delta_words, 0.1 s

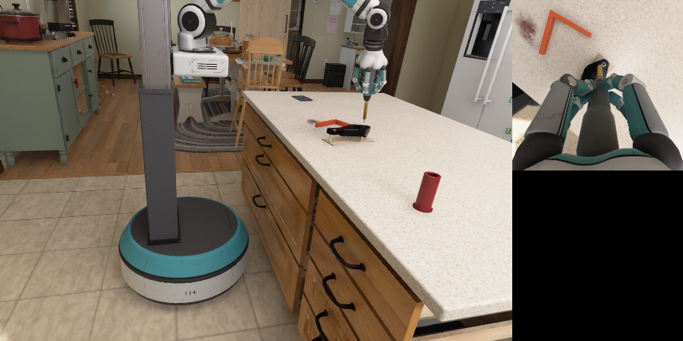R 428 224 1274, 11 97 21, 19 18 -96, 25, tips 0 -16 145, 20 -4 145, 13 19 145, -12 18 145, -17 -5 146. Base. Camera 1184, 3 41 91, 100 -6 0

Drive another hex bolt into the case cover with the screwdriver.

R right 1 down 5 away 2 tipaway 0 close 14t499522486i463517467m474465463r527468464l528517477 B500500500
